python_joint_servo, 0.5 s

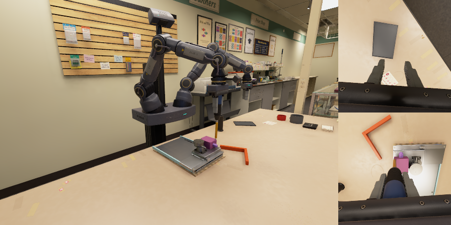R joints -20 47 -5 69 -16 70 17, 568 -84 994, 0 0 -100, 11 -99 0, 32. L joints 34 22 -5 87 -16 59 13, 397 517 963, 0 0 -100, -71 71 0, 40. Torso joints 530. Base. Camera 997 -693 1163, -78 58 -24, 60 80 -4
right.servo_j([-0.346, 0.827, -0.085, 1.205, -0.285, 1.218, 0.290])
right.gripper.move(0.032)
left.servo_j([0.600, 0.391, -0.080, 1.521, -0.280, 1.022, 0.235])
left.gripper.move(0.040)
torso.move(0.530)
base.move(0.000, 0.000, 0.000)

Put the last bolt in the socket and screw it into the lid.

right.servo_j([-0.341, 0.833, -0.086, 1.203, -0.285, 1.213, 0.286])
right.gripper.move(0.022)
